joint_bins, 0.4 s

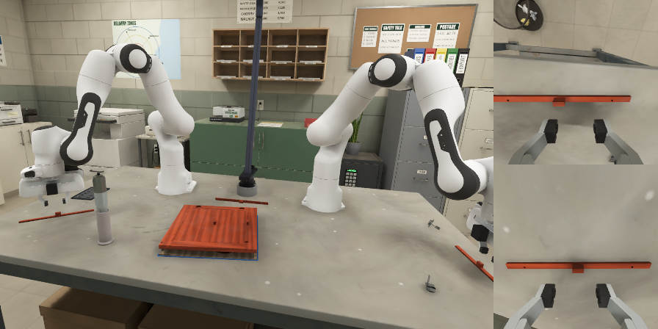R joints -23 21 -12 139 12 20 -87, 451 -651 60, 0 0 -100, -67 75 0, 48. L joints -57 31 7 120 -8 30 -130, 438 801 61, 0 0 -100, 100 8 0, 42. Camera 1290 263 494, -95 -20 -25, -21 98 3

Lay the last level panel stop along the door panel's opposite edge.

128 128 128 128 128 128 128 153 124 132 126 135 126 116 125 107
